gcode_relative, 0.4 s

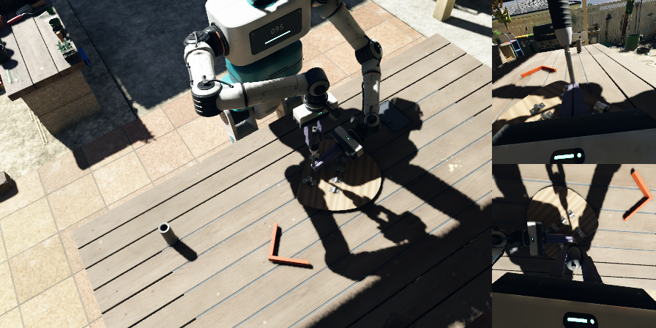R 454 -70 224, 0 0 -100, -9 -100 0, 31. L 450 -59 51, 0 -97 -25, -100 0 0, 1. Base. Camera 1113 -584 1287, -54 21 -81, 51 85 -12

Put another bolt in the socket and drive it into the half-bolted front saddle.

T1 G91 G1 X-1.2 Y0.0 Z-1.1 A-0.1 B-0.1 C-7.2 S21.8
T2 G91 G1 X0.0 Y0.0 Z0.0 A0.0 B0.0 C0.0 S0.0
